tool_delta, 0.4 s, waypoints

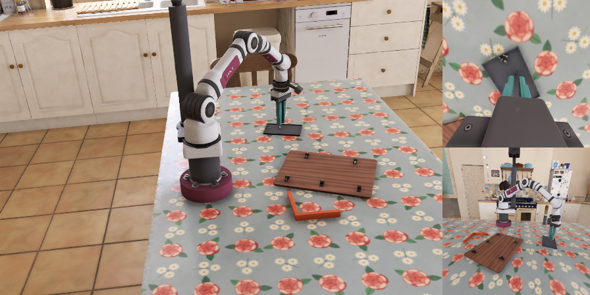R 192 784 1728, -1 100 2, 71 -1 70, 11. Camera 819, -3 46 89, 100 7 0

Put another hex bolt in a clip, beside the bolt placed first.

R506496486502534501500
